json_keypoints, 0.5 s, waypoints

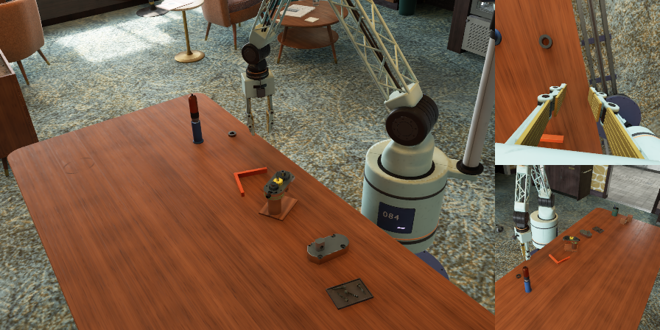R -86 -605 87, 0 1 -100, -57 82 1, 56. Base. Camera 1588 122 1161, -74 -36 -57, -39 92 -6
{"arm": {"points": [-85.5, -606.1, 207.2, -64.1, -637.0, 87.0, -107.3, -574.0, 87.4]}, "base": [0.0, 0.0, 0.000]}

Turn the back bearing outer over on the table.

{"arm": {"points": [-116.6, -739.9, 183.5, -116.6, -779.6, 63.5, -116.8, -700.1, 63.5]}}
